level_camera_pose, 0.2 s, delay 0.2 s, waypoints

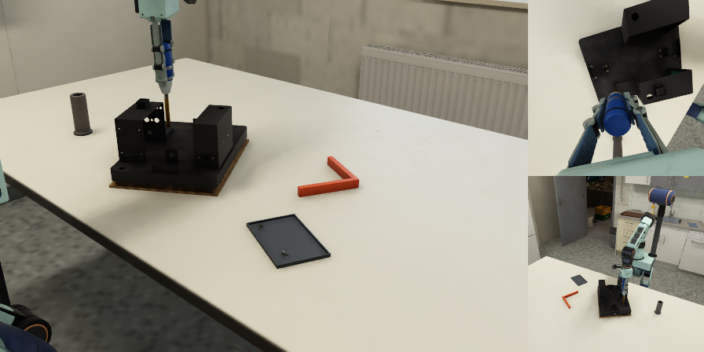R -228 322 1269, 0 100 0, -18 0 -98, 36. Base. Camera 514, 0 42 91, 100 0 0
R443580567500600500482500402036 B500500500

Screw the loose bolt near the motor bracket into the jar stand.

R443581567500600500482500402001
